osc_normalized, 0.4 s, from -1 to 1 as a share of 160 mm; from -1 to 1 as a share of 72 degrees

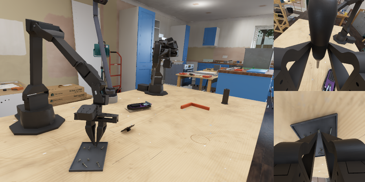R 401 -398 25, 12 -17 -98, 82 58 0, 8. L 358 10 324, 5 -93 -35, -99 -8 8, 32. Camera 836 -689 337, -64 74 -23, 75 66 4

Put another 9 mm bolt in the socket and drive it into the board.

[-0.004, 0.000, -0.056, -0.004, 0.001, 0.014, 0.76, 0.000, 0.000, 0.000, 0.000, 0.000, 0.000, 0.18]
